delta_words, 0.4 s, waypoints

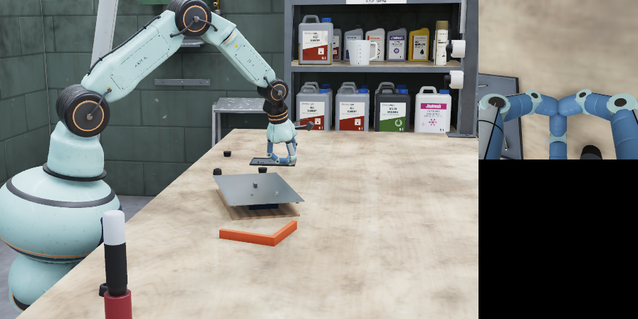R 147 458 2062, 20 95 25, -58 32 -75, 0, tips 0 -8 133, 7 4 132, -7 4 132. Base. Camera 1244, 0 21 98, 100 1 0

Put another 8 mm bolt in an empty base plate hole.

R left 54 up 55 near 125 tipnear 5 cw 3 tipleft 5t500502499i497499498m503498498 B500500500
